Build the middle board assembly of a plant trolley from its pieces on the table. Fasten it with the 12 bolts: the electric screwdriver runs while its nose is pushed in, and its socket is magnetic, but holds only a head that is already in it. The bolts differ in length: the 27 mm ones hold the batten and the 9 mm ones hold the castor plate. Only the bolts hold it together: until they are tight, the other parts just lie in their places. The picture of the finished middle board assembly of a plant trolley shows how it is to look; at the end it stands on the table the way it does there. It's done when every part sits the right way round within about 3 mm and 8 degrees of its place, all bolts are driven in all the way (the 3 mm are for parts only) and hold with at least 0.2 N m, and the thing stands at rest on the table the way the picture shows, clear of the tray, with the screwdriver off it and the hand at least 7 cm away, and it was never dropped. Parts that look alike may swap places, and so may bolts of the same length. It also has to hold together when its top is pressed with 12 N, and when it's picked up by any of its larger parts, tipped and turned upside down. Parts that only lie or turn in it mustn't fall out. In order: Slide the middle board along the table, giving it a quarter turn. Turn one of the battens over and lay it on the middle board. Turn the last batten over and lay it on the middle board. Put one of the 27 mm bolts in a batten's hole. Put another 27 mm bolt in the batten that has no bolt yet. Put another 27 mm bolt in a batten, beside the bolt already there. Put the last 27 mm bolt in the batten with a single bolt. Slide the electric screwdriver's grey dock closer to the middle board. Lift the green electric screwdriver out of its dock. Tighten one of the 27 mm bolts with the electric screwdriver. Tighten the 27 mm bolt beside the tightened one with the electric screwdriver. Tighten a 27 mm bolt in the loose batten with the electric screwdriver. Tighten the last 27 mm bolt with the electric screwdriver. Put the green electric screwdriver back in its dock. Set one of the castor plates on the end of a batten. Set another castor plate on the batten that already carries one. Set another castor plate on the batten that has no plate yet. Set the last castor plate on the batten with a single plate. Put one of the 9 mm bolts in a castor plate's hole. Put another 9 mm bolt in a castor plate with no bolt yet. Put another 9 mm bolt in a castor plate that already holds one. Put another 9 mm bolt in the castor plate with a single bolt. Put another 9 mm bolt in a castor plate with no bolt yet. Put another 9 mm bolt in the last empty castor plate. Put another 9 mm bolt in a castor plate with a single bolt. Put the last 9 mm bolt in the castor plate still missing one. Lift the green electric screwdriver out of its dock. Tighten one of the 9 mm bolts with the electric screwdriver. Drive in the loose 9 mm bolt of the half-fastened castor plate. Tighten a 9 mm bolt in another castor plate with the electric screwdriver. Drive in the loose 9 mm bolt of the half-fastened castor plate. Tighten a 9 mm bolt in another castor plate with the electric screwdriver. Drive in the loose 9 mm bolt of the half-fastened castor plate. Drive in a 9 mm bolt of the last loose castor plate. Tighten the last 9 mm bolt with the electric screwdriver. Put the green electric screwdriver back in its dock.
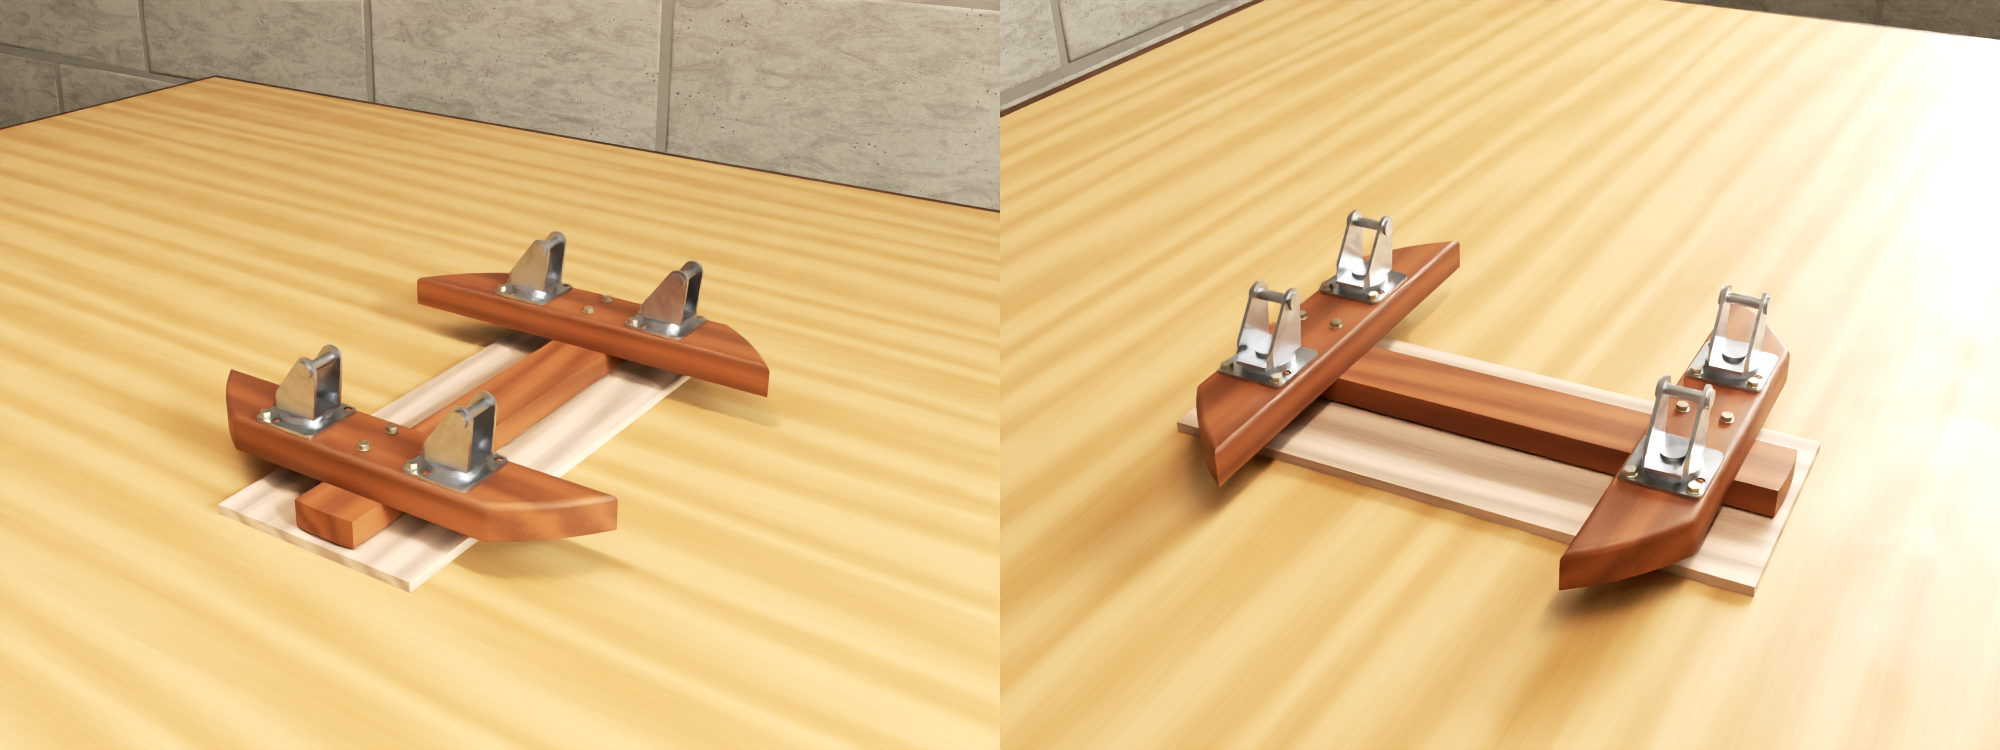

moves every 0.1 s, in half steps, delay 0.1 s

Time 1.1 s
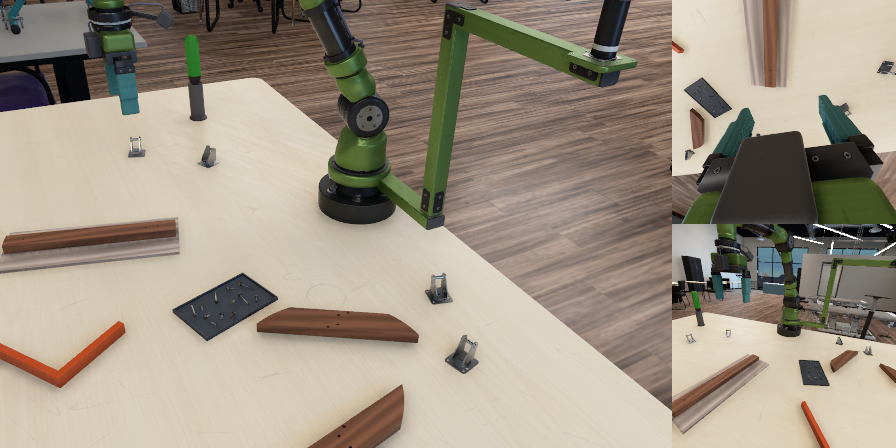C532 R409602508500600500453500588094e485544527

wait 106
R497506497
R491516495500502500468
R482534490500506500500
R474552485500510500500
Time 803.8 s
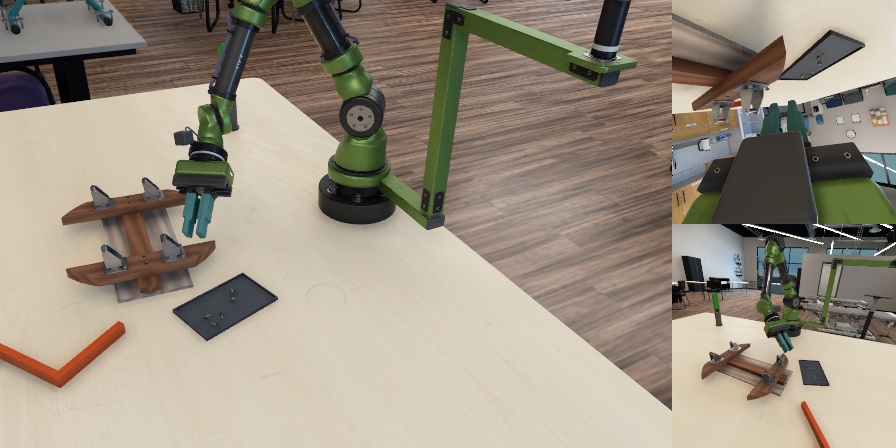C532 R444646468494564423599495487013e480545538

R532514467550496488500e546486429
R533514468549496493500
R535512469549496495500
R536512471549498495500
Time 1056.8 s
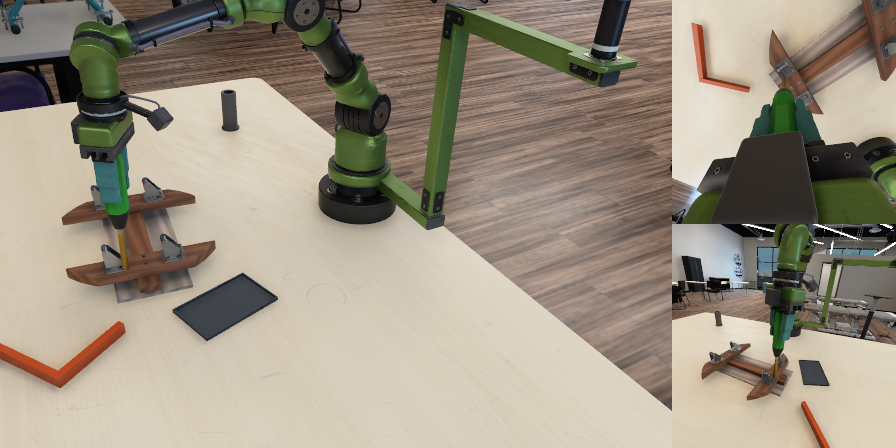C532 R418620457492600503504497600034e488553497

R537510485512500529500
R537512485512502529500
R534508485510500525500
R529498488508500521500
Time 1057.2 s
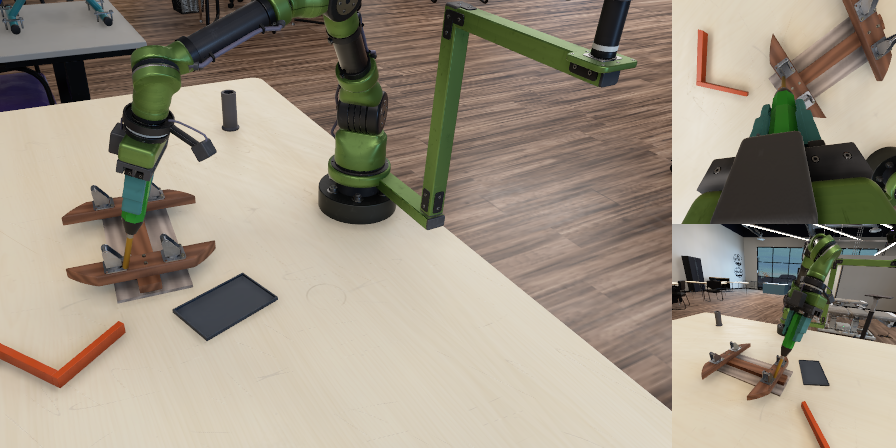C532 R427622454469594513506488599034e502549495

R525482490505500512500
R522462490e508490515
R517448499500500497500
R515440513496500486500
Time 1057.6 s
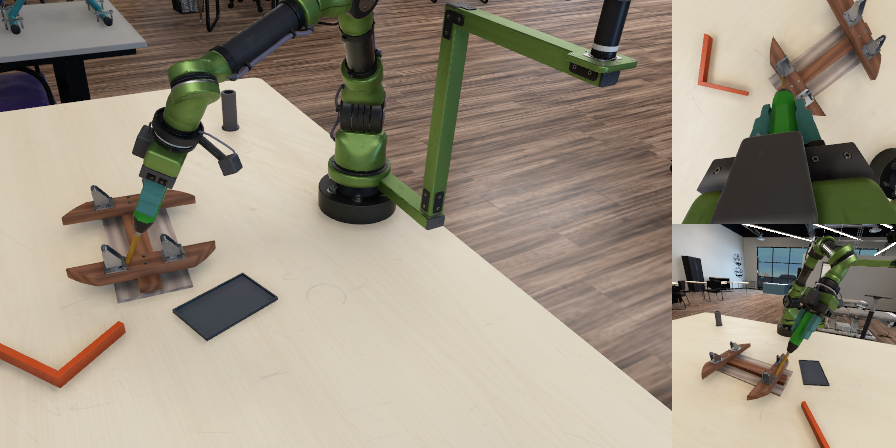C532 R433619451459590517507484599034e508547496

R515448534490500472500
R515462559483500456500
R516488567480500450500
R514524557480500459500
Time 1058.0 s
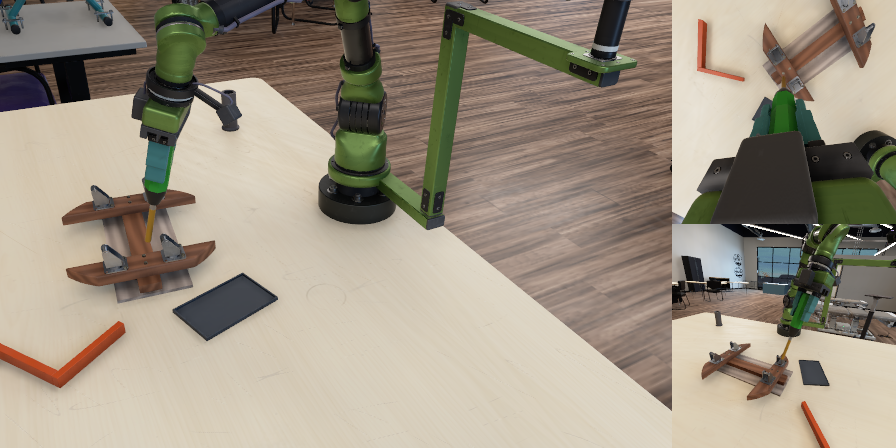C532 R436608459478597510505490599034e505543505

R512542537486500474500
R507536519495500488500
R502520507498500496500
hold
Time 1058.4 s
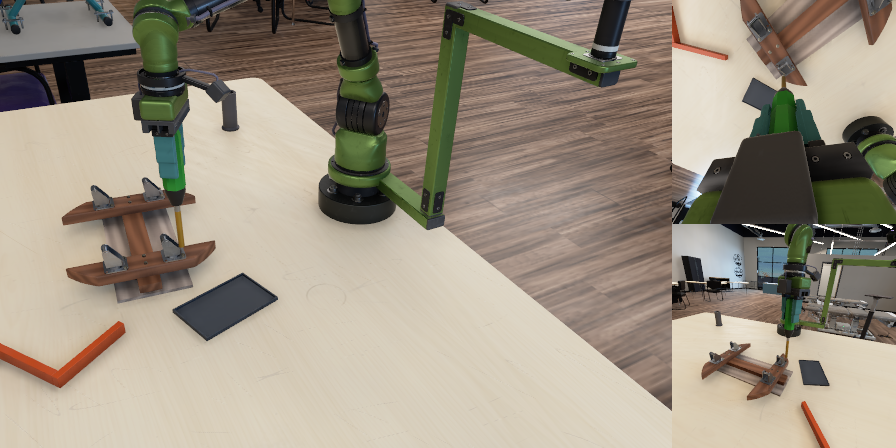C532 R438615468500600500503500600034e502542510

hold
hold
hold
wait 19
R500502500
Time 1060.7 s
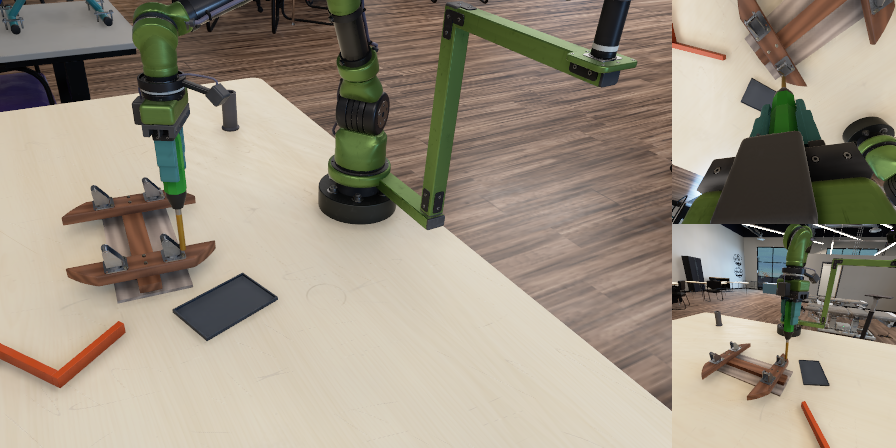C532 R438616468500600499504501600034e501542510

R500504500
R500506500
R500506500
R503504500
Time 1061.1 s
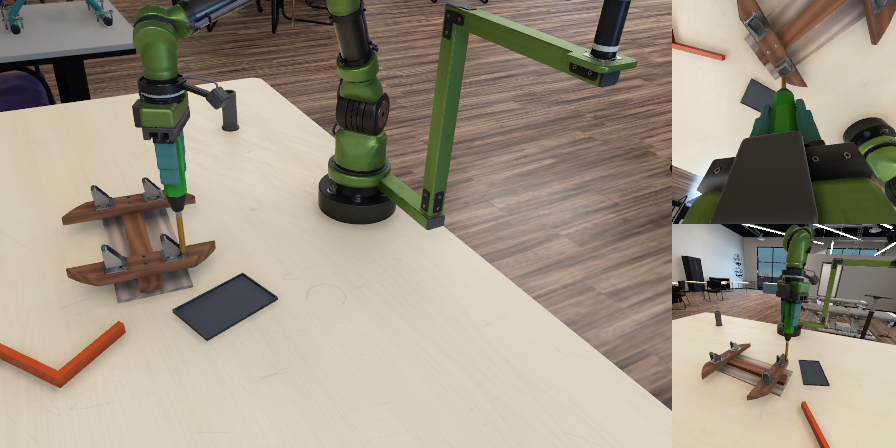C532 R438617468500600499504501600034e501542510

R503502500
R502500501
R499498502
R497498500
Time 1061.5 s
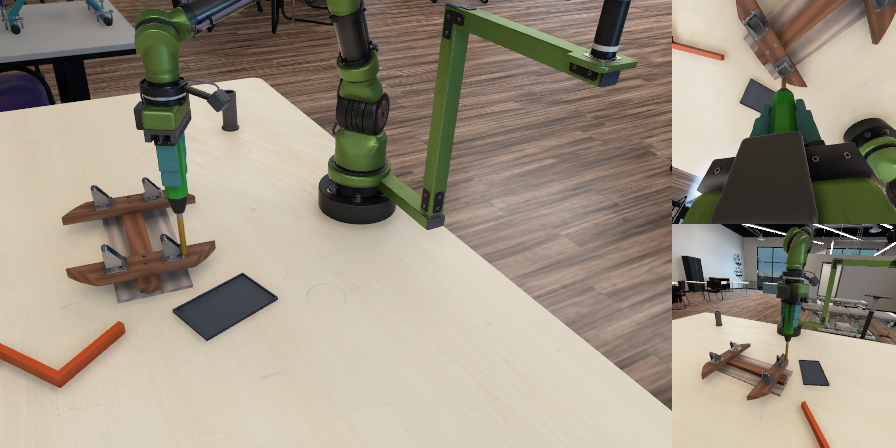C532 R439618468500600499503501600034e501542510

R497498497
hold
R500500497
R501500498
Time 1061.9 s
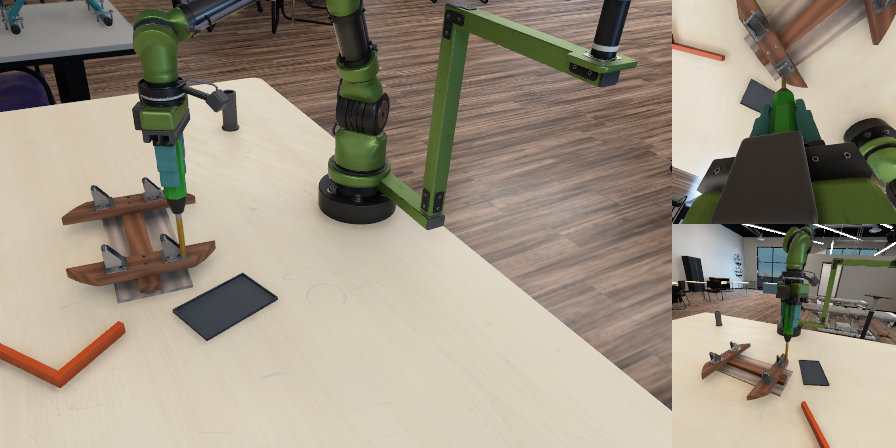C532 R438618468500600499504501600034e501542510

R503500500
R504502501
R502504501
hold
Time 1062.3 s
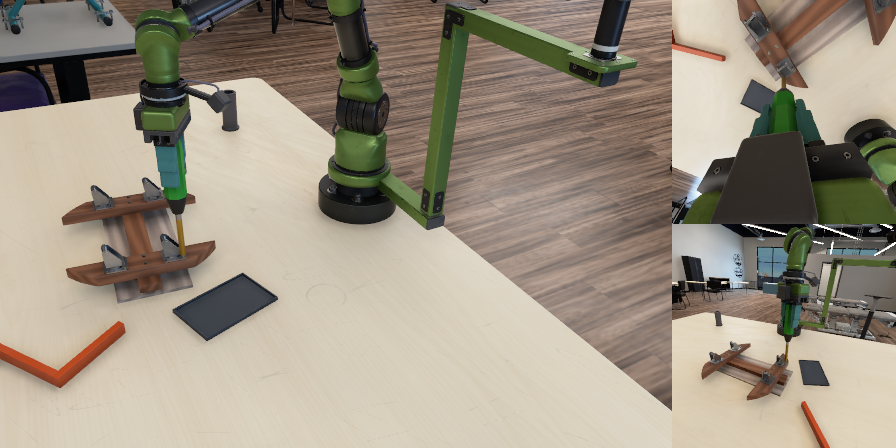C532 R438618468499600499504501600034e501542510

R500506503
hold
R500506500
R500510500
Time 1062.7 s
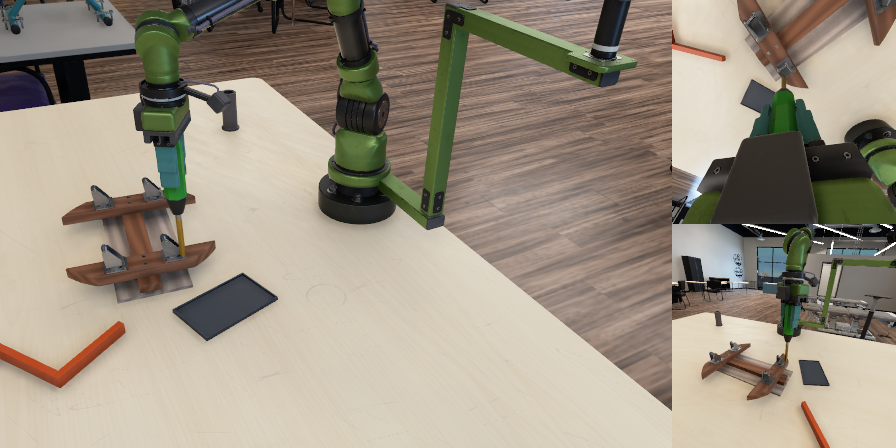C532 R438619468500600499504501600034e501542510

R500514500
R500512500
R500510500
hold
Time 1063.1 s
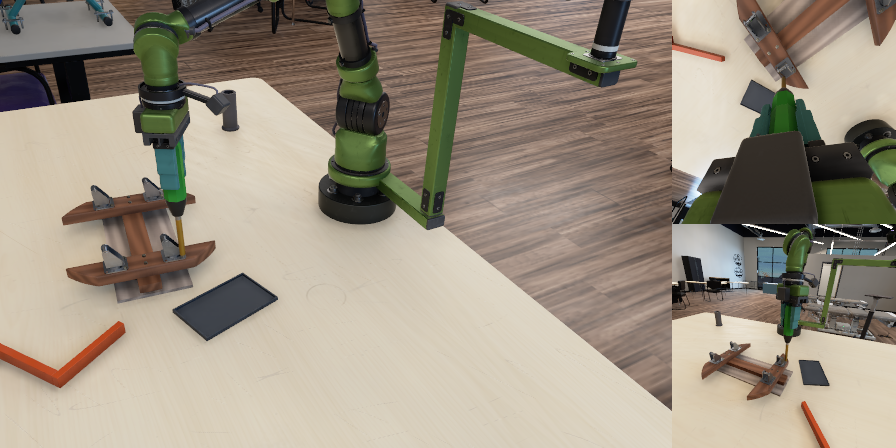C532 R438619468500600499504501600033e501542509

R500510500
R500508500
hold
hold
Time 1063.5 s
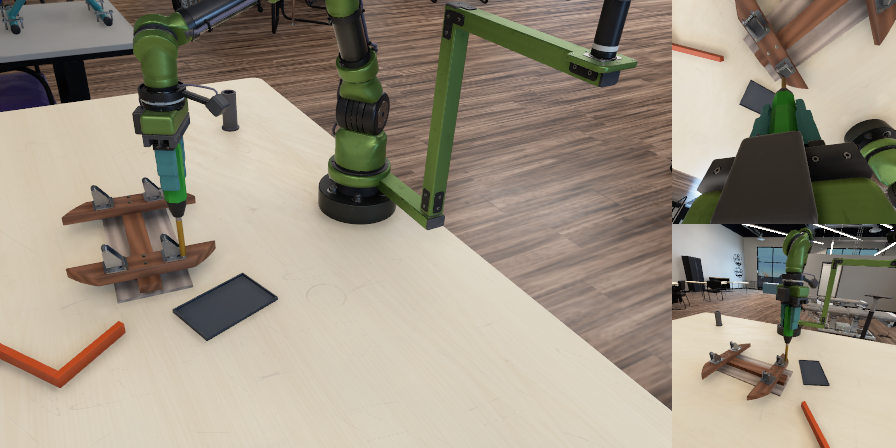C532 R438620468500600500504500600034e501542509

R500508500
hold
hold
R500508500
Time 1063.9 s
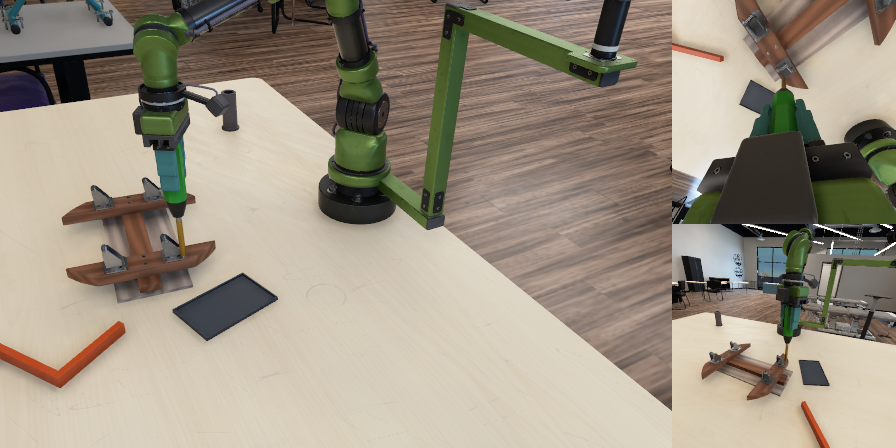C532 R438620468500600500504500600034e501542509

hold
hold
hold
hold
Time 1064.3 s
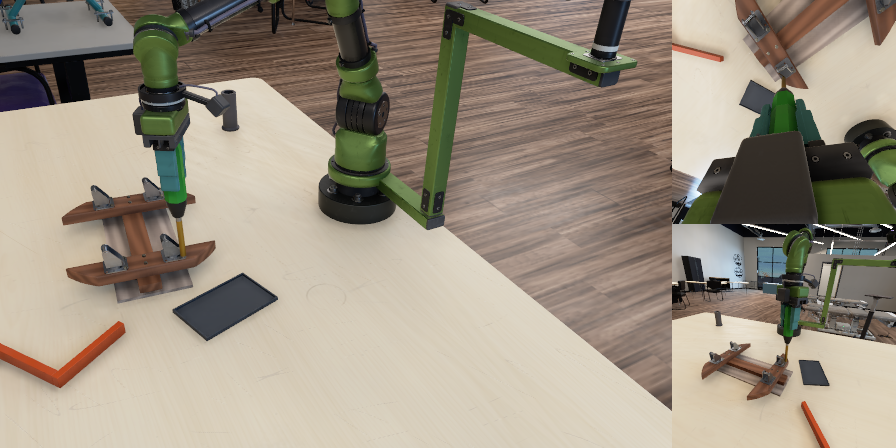C532 R438620468500600500504500600034e501542509

R502508501
hold
R500508500
hold
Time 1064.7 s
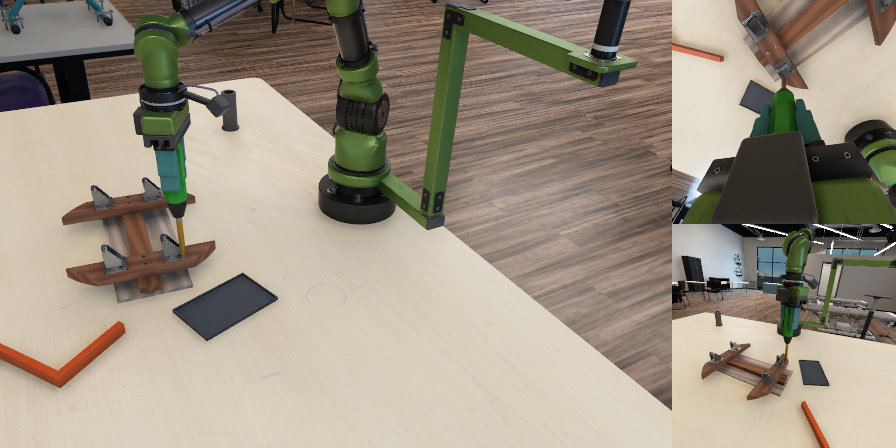C532 R438620468500600499504501600034e501542509

hold
hold
hold
R502508501
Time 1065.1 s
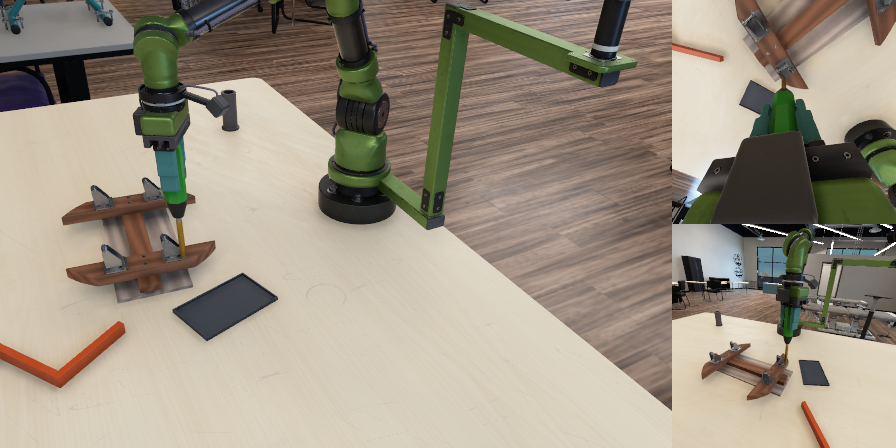C532 R438620468500600500504500600034e501542509

hold
hold
hold
hold
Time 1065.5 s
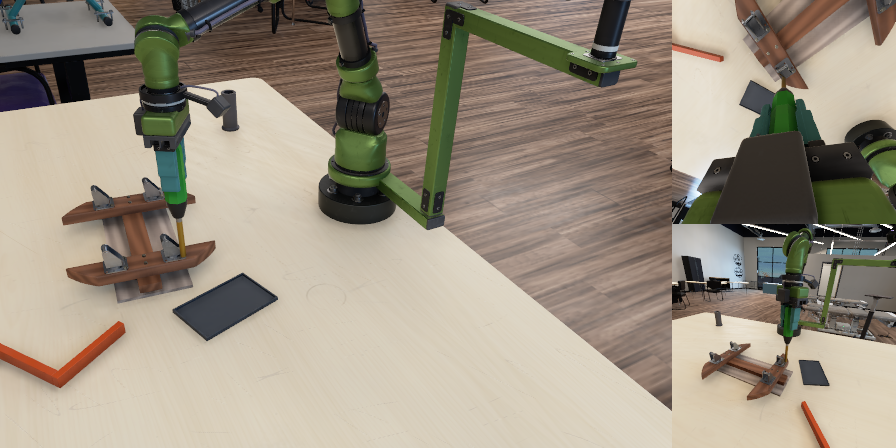C532 R438620468500600499504501600034e501542509

R500508500
hold
hold
hold
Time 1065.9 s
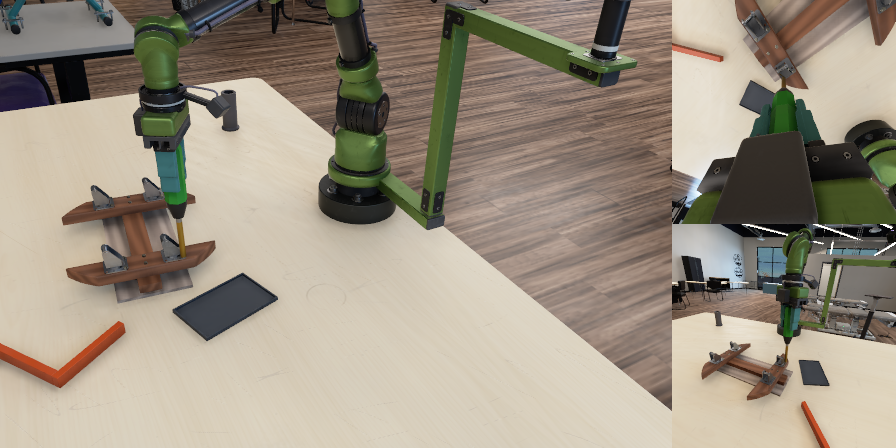C532 R438621468500600499504501600034e501542509

hold
hold
R500508500
hold
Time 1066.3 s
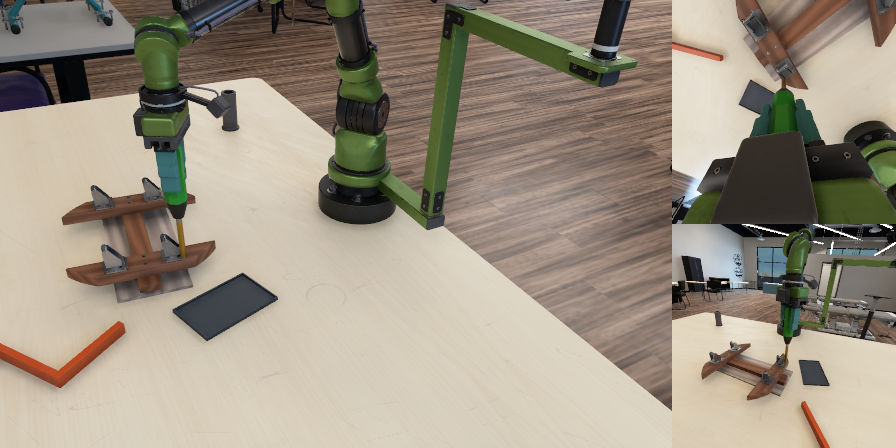C532 R438621468500600500502500600034e501542509

hold
hold
hold
hold
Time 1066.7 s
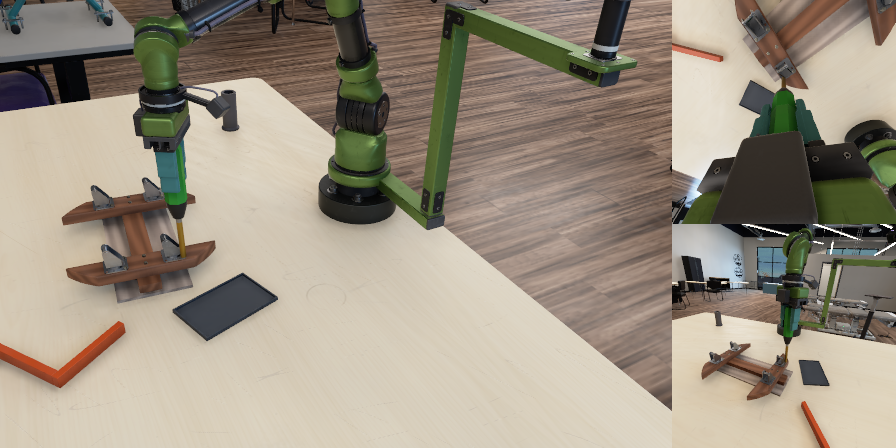C532 R438621468500600500503500600034e501543509

hold
hold
hold
hold
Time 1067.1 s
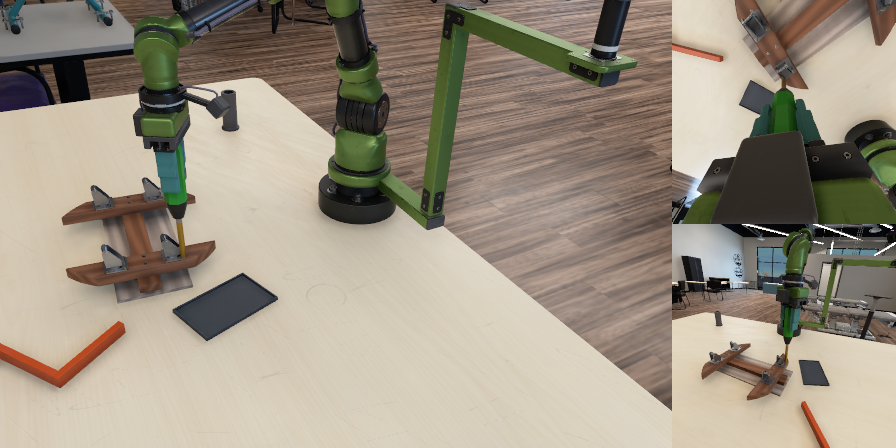C532 R438621468500600500504500600034e501543509

hold
hold
hold
hold
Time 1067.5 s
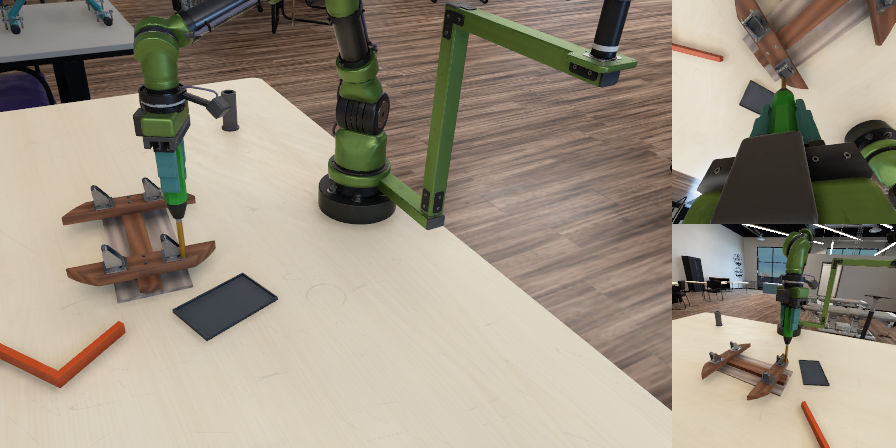C532 R438621468500600500504500600034e501543509

hold
hold
hold
hold
